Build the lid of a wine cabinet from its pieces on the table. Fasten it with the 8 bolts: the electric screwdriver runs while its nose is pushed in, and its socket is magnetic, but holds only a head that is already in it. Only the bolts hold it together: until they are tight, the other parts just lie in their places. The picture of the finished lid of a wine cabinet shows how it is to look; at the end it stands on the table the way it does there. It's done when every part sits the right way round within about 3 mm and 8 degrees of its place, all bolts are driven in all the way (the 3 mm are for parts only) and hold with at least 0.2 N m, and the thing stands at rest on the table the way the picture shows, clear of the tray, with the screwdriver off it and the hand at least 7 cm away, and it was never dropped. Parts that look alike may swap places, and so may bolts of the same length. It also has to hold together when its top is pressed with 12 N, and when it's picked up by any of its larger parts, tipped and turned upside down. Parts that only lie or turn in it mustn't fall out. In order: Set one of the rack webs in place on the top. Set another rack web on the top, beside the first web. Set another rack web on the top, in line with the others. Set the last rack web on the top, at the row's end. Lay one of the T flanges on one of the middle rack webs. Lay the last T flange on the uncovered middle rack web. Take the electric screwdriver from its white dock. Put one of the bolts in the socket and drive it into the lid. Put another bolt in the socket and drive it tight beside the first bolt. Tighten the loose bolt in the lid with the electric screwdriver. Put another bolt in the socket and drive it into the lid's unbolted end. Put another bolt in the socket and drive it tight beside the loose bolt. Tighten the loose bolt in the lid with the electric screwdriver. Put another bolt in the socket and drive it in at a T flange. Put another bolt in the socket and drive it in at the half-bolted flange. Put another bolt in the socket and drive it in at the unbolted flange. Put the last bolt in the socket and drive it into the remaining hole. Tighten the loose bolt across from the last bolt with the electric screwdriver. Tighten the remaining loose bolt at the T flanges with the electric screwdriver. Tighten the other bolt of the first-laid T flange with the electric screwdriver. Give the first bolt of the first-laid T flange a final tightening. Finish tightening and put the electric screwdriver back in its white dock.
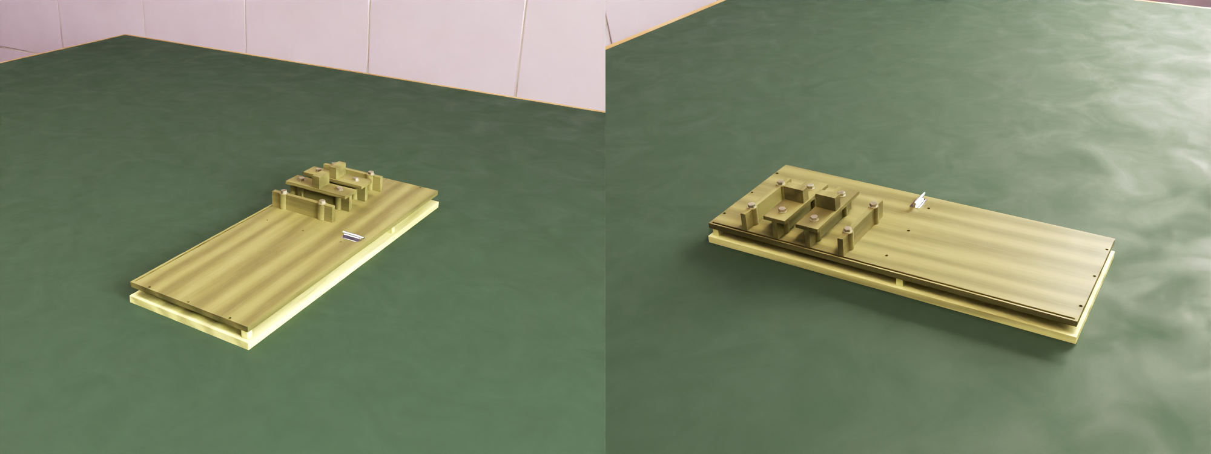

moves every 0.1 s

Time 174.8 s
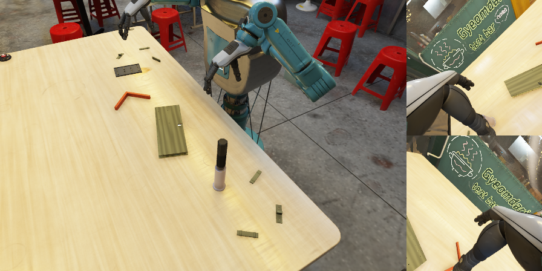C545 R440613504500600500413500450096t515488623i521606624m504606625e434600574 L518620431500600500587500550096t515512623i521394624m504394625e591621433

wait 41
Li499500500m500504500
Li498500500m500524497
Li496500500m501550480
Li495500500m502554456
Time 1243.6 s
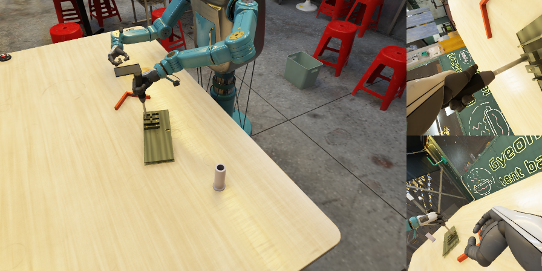C545 R402677559575519437436504424004t518533606i518560608m506544574e440671648 L434664468467542415592497462000t566404578i521469571m505471559e535613477

hold
hold
L500505500
hold
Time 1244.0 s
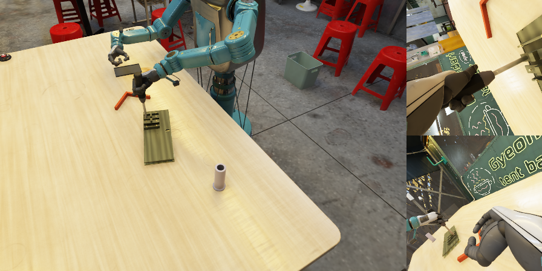C545 R402677559575520437436504424004t518533606i518560608m506544574e440671648 L434664468467542415593497463000t566404578i521469570m505471558e534613477

hold
hold
hold
hold
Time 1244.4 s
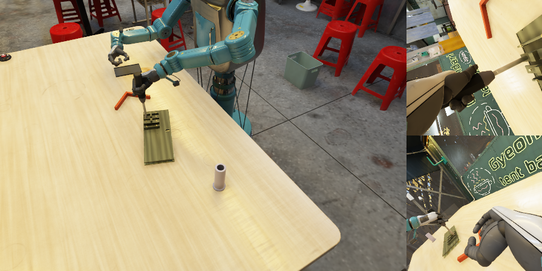C545 R402677559575520437436504424004t518533606i518560608m506544574e440671648 L434664468467541415592497462000t566404578i521469571m505471559e535613477

hold
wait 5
L501504499
L501501500
L501498500
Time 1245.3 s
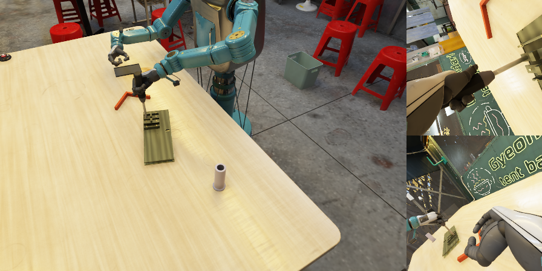C545 R402677559575519437436504424004t518533606i518560608m506544574e440671648 L434664468466542415592497462000t566404578i521469571m505471559e535613477

L501498501
L500498504497500500500
L498497512491500499500
L496497521486500498500
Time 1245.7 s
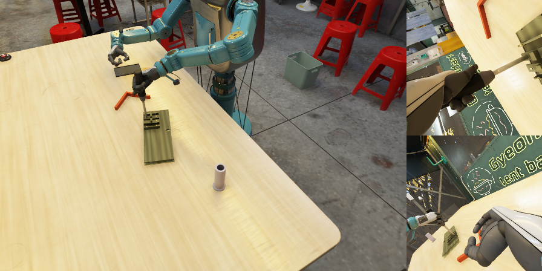C545 R402677559575520437436504424004t518533606i518560608m506544574e440671648 L434662471467535412592492462000t566404578i521469571m505471559e534613477

L495498525483500497500e474501507
L495499525482500497500
L496500525483500497500
L497501524483500497500
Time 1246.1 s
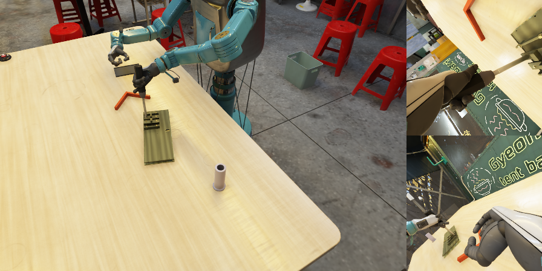C545 R402677559575520437436504424004t518533606i518560608m506544574e440670648 L432661481468513406592479466000t567404578i521469571m505471559e523614481

L497501523484500497500
L498501521486500498500
L498500516489500498500
L499499511493500499500e486500507
